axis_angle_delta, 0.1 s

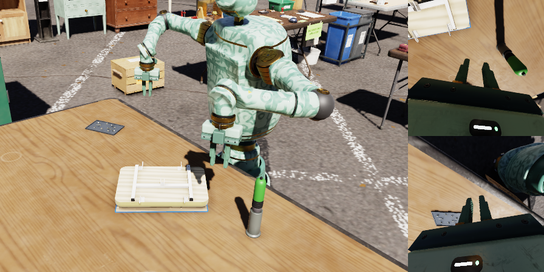R 346 -326 131, 0 -1 -100, -86 50 0, 16. L 418 481 226, 5 7 -100, -71 71 2, 30. Base. Camera 963 1350 849, -43 -77 -47, -89 46 6

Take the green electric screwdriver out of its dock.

right position: 0.0 0.0 0.0; rotation: -0.89 -0.45 -0.01 0.1
left position: -3.0 3.4 1.7; rotation: -0.19 0.26 -0.94 6.9; gripper: 6.2
base: 0.0 0.0 0.0
